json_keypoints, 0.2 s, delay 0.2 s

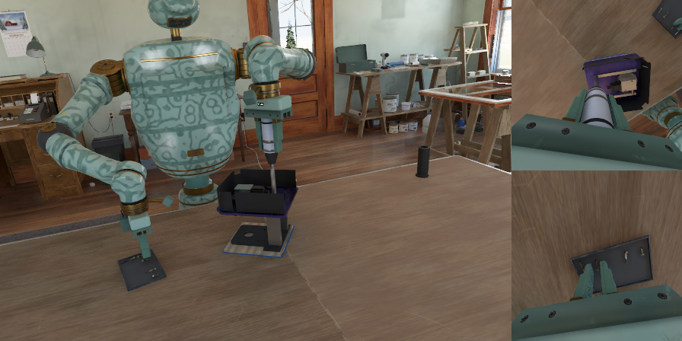R 507 -198 33, 0 0 -100, 99 17 0, 14. L 589 150 291, 0 0 -100, -82 -57 0, 36. Base. Camera 1404 -89 537, -91 22 -34, 27 96 -9
{"right": {"points": [506.1, -197.6, 152.9, 489.7, -200.5, 32.9, 523.3, -194.8, 33.0]}, "left": {"points": [588.8, 150.4, 410.7, 565.5, 133.8, 290.7, 611.7, 166.2, 290.6]}, "base": [0.0, 0.0, 0.000]}

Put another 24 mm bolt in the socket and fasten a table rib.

{"right": {"points": [505.4, -197.9, 153.6, 489.1, -200.9, 33.5, 522.7, -195.1, 33.6]}, "left": {"points": [587.2, 150.8, 448.9, 568.4, 137.0, 328.9, 606.4, 163.6, 328.9]}}
